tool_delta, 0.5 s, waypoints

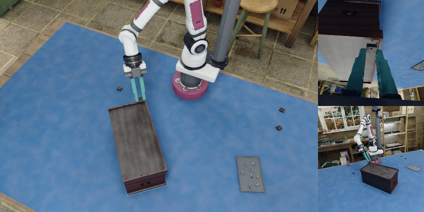R -76 879 645, 13 87 -47, 97 -1 25, 17. Camera 1068, 0 82 57, 100 0 0

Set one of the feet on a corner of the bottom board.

R499506517499498497483
